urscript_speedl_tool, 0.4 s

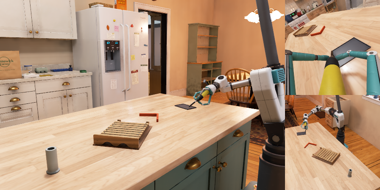R 395 394 1644, -80 50 -33, 16 71 69, 19, tips 0 -16 166, 13 8 166, -14 8 165. Base. Camera 446, 0 20 98, 100 1 0

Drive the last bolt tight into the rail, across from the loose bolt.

speedl(in_tool([0.052, -0.073, -0.052, 0.00, 0.00, 0.00]), a=5)
rq_move(249)
set_thumb([0.000, 0.000, 0.000])
set_index([0.002, -0.003, 0.000])
set_middle([0.000, 0.000, 0.000])
set_base([0.000, 0.000, 0.000])
